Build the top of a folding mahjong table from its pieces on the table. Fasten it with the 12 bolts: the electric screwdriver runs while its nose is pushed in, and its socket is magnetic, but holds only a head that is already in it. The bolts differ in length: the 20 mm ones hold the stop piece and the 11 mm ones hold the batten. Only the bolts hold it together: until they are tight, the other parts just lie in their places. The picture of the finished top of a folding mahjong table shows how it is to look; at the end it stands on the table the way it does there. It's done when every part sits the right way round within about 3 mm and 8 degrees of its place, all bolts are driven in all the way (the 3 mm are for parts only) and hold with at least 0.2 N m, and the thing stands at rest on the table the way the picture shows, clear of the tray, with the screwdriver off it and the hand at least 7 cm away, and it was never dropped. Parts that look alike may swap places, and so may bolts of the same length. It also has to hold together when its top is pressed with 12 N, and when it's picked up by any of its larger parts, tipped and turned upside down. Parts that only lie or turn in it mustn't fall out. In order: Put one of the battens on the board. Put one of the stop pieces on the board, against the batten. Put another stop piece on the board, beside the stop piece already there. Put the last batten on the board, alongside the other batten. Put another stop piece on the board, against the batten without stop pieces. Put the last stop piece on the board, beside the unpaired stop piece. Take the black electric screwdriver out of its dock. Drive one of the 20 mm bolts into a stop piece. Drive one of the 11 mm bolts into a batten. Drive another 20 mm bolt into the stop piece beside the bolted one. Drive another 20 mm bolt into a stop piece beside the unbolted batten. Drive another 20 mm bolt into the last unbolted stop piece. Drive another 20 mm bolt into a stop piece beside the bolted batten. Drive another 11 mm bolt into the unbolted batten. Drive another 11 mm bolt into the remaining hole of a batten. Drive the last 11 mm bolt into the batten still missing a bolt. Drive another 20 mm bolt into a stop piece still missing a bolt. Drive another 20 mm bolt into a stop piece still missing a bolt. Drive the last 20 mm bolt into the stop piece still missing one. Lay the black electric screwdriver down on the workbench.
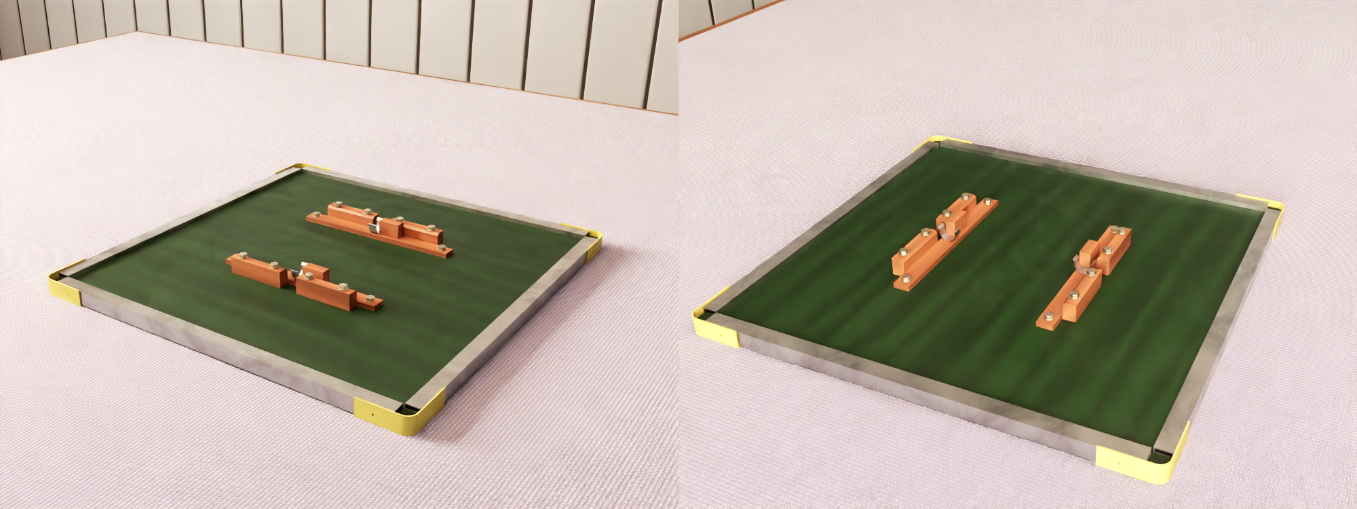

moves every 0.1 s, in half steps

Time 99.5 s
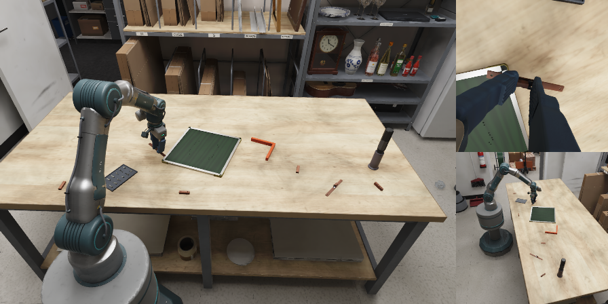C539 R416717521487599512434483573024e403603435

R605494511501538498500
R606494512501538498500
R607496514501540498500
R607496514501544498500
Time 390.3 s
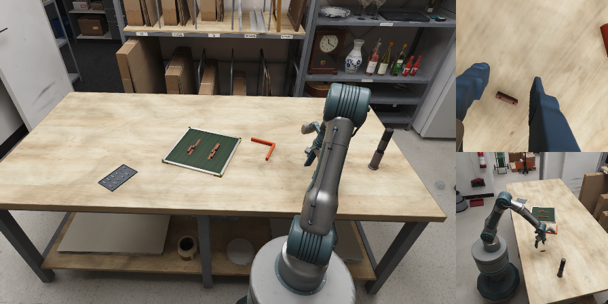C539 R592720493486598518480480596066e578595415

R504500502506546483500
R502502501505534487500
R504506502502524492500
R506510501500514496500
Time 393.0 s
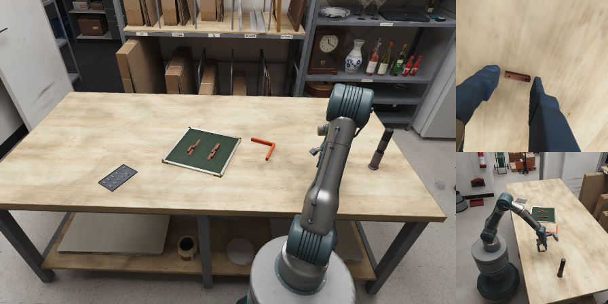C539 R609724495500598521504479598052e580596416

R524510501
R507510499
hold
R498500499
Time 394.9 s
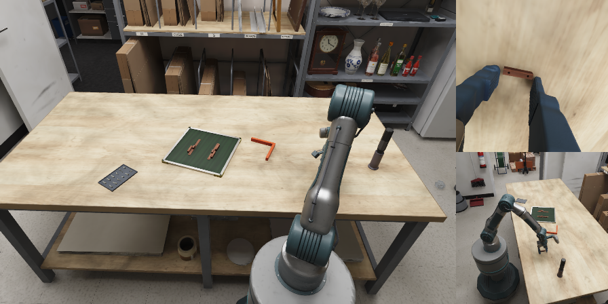C539 R611728495501598521504479598052e583598419

hold
hold
hold
hold
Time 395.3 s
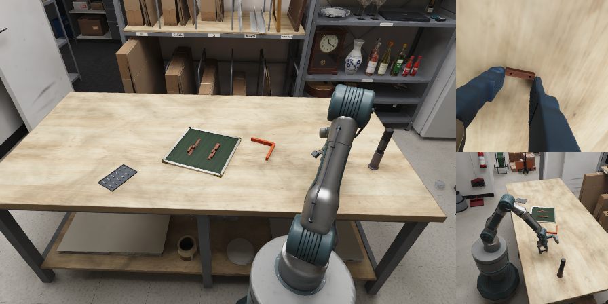C539 R611728495501598521504479598045e583598419

R499498497500500500492
hold
R499496497
R498486499
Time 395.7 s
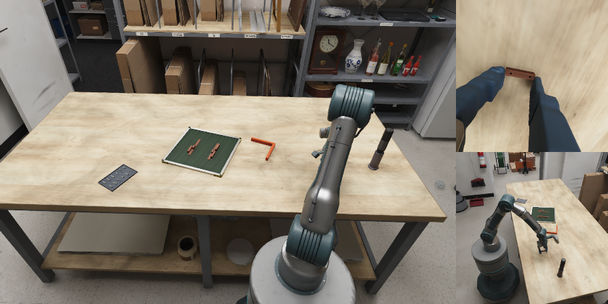C539 R611728495501598521504479598045e583598419

R498476499
R497472496
R497474496
R498482499
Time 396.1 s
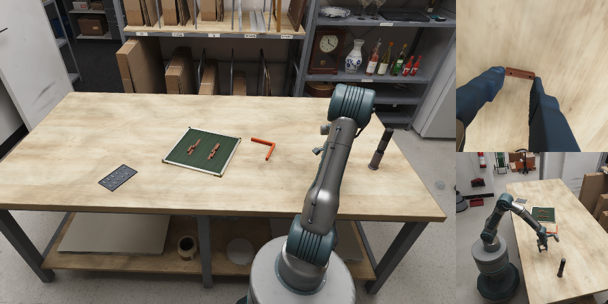C539 R611723495501598521504479598045e582596416

hold
hold
hold
R499496497
hold
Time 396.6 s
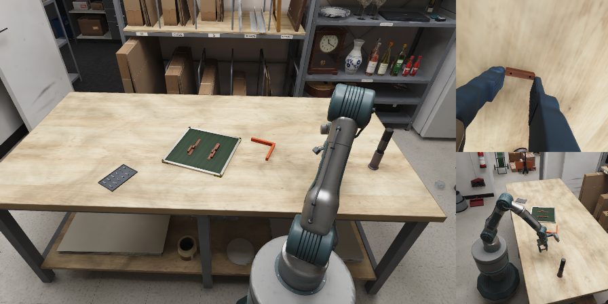C539 R611722495501598521504479598045e581596416

hold
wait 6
B500501500
B500508500
B500520500
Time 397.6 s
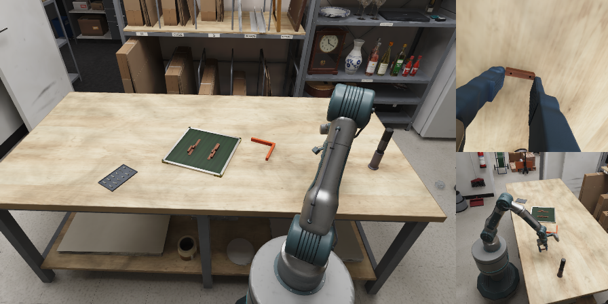C539 R609722495500598521504479598045e580596416

R494496499501500498500 B500533500
B500545501
B500554501
R499498497 B500561501
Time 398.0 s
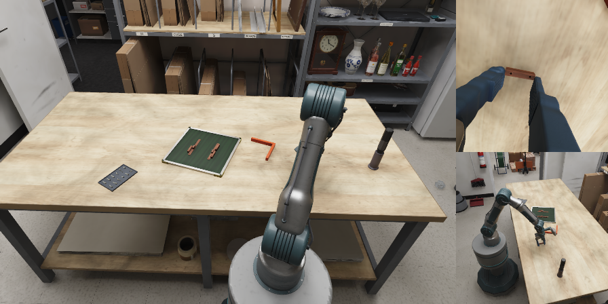C539 R589722496501598522504478598045e562596416

B500564500
B500565501
B500562501
B500557501
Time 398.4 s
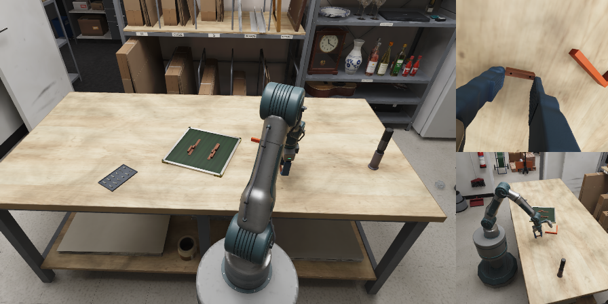C539 R562722497501598522504478598045e536596417

B500548500
B500538500
B500525500
B500511500
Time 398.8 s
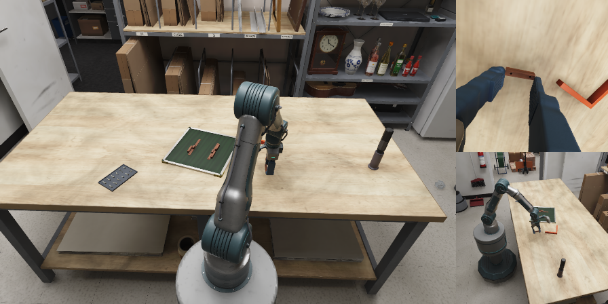C539 R548722497502598522504478598045e519596417

hold
hold
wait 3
R498498499
hold
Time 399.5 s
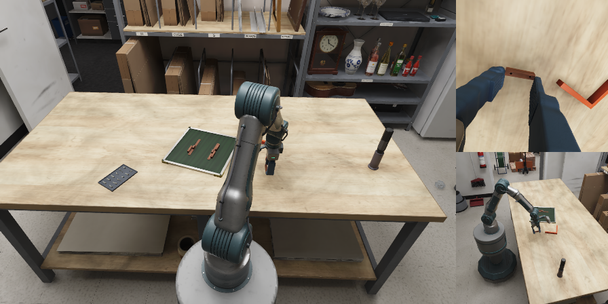C539 R548722497501598522504478598045e519596417

hold
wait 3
R496488500500498500500
R489478503500494500500
R478472511500482500500
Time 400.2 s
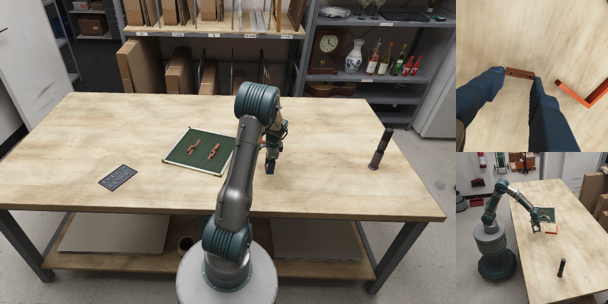C539 R547720498501598522502478598045e518596417

R465474520500466500500
R453478526500452500500
R448480527500444500500
R441484528500440500500
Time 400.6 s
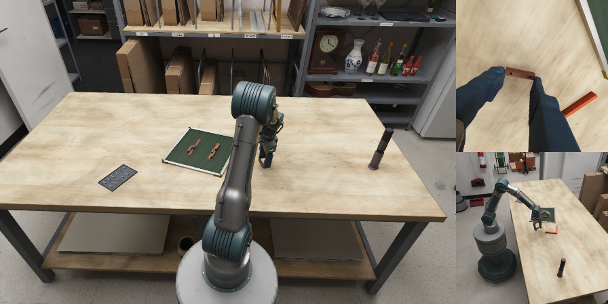C539 R539716503494598520471479593045e516596418

R435486530502440501500
R427486532501440503500
R422486534499440502500
R418486537499440502500
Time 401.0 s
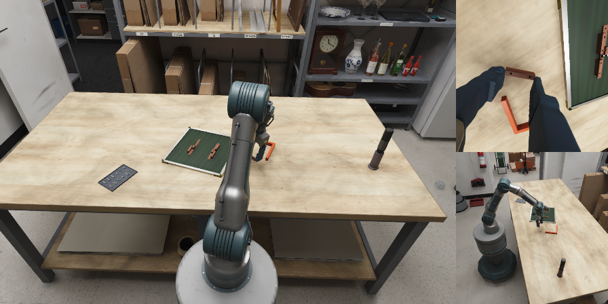C539 R524714510486598516434479572045e513598423

R417488539501440503500
R415486539502440501500
R408488539502440501500
R404490538500440500500
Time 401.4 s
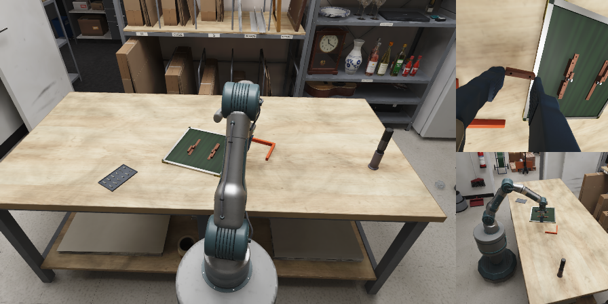C539 R506711518481598508409479536045e507602430

R406492539499440502500
R406494539499440502500
R407496538501440503500
R410498535501440503500
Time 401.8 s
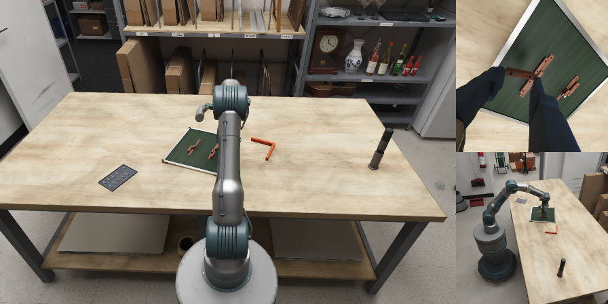C539 R487710527479598498402479493045e500609440

R417500534502440501500
R424502531502440501500
R428504526500440500500
R434506524500442500500
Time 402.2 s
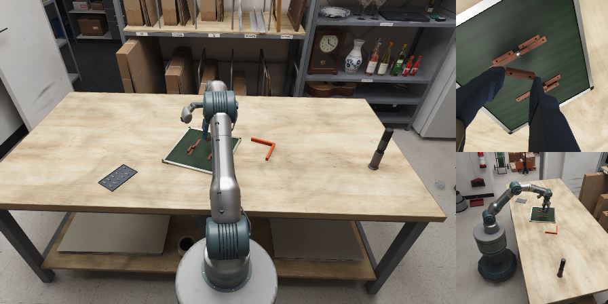C539 R470711534482598489415479452045e491619450

R440508521500442500500
R448508518499440502500
R456508516501442503500
R461510514502446501500
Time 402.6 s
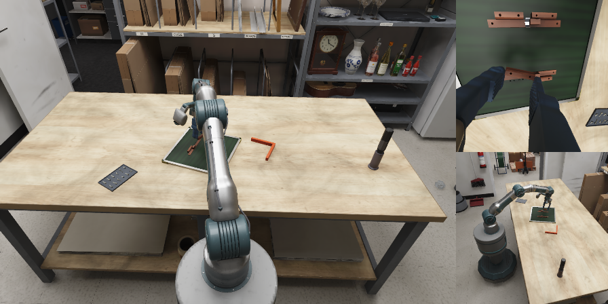C539 R458713539487597482444478420045e484631458

R467514512500454500500
R472524510500468500500
R483532507500482500500
R492528503
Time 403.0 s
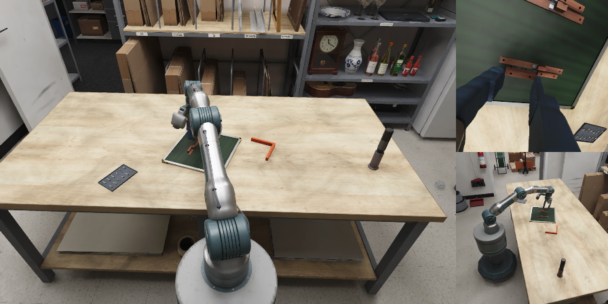C539 R452719541492597479465478409045e479641462

R497522501
R501512498
hold
hold
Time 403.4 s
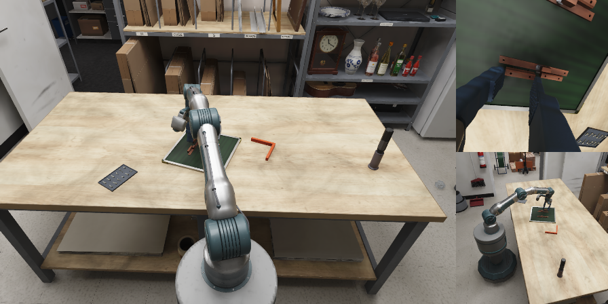C539 R452722542492597479466478409045e478642463

hold
hold
R502498496
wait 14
R501502498
R499506497
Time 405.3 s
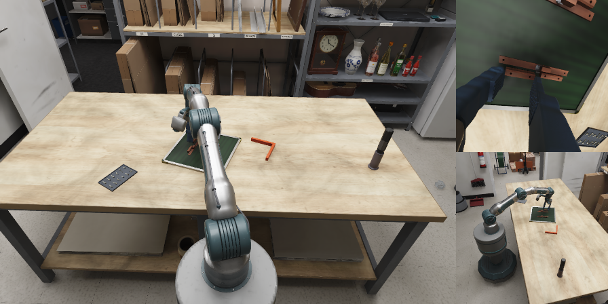C539 R452722542492597479466478409045e478642463

R499508497
R500506496
R502506496
R501504498
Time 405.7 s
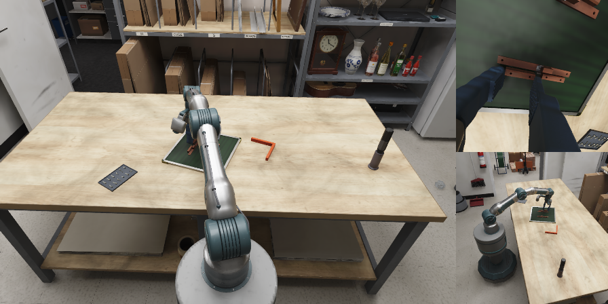C539 R452724541492597479466478409045e478643463

R501502498
R502500496
R505500496
hold
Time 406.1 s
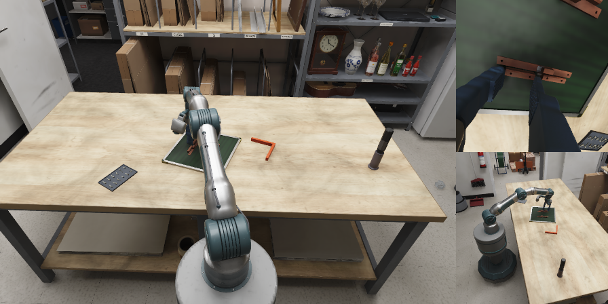C539 R451725541492597479466478409045e478643463

R504498497
R502498496
R502500496
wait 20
R501498498500500500515
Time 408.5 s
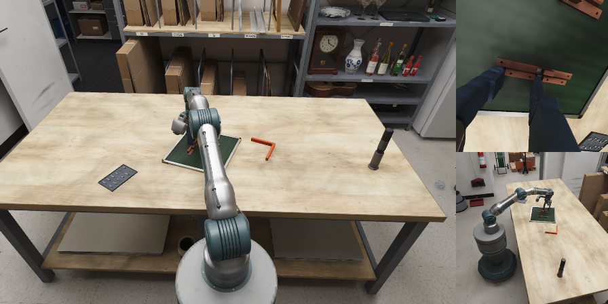C539 R452726541492598479466478409045e478643463

R501498498500500500505
hold
hold
hold
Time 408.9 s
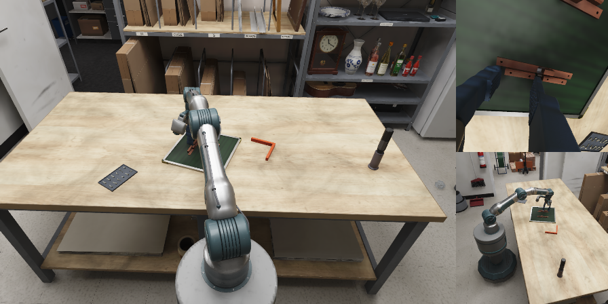C539 R452726541492598479466478409050e478643463

R502494496
R502486496
R502474496
R502468496
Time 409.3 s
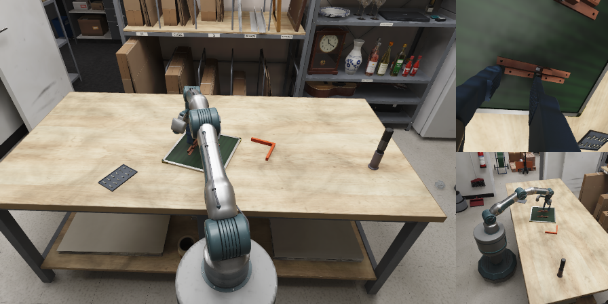C539 R452724541492598479466478409050e478642463

R502468496
R502474496
hold
hold
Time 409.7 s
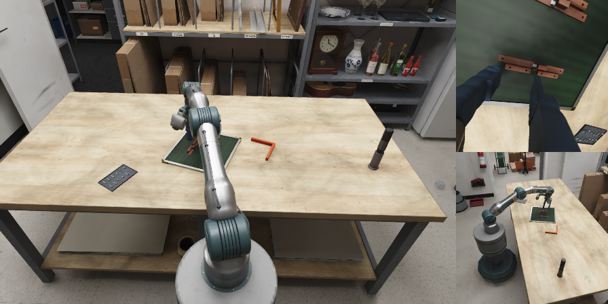C539 R452719541492598479466478409050e478640462

hold
hold
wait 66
R506488496
R511476497
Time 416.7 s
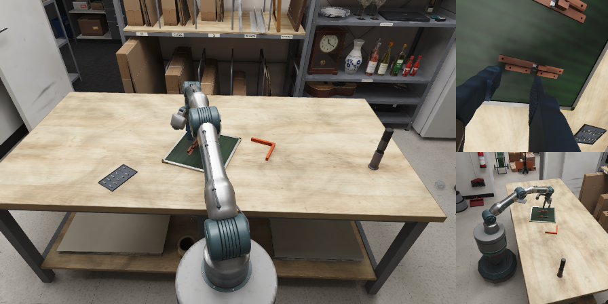C539 R452718541492598479466478409050e479640462

R531470491498496495500
R556472484497492485512
R581478478497490476500
R597480473495488470500
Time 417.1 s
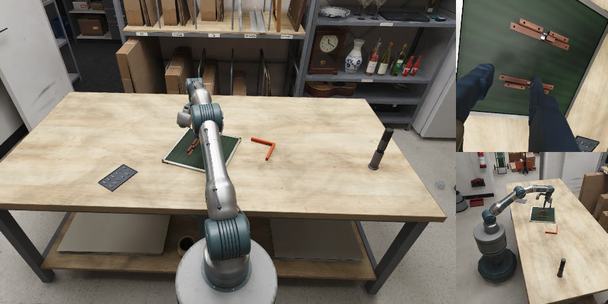C539 R465713538505597477468480407062e481636460

R606482473494486468500
R609486475495488466500
R609486475494488468500
R608486474495490470500
